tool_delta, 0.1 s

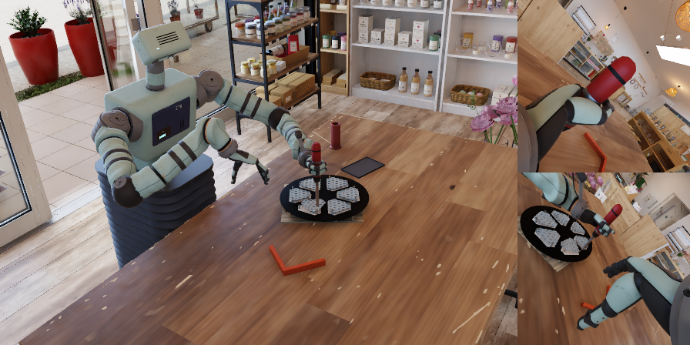R -82 791 1396, 1 100 0, 100 -1 -3, 81, tips 13 -11 103, 18 87 105, 3 89 105. L 101 800 1437, -46 -7 -88, -88 -8 47, 0, tips 29 -53 86, 17 -30 58, 5 -30 57. Base. Camera 1007, -3 48 88, 100 7 0

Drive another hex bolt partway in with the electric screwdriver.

R500500500t500500500i500501499m500500500 L500500500500500500500t499498499i501492489m500492491 B500500500
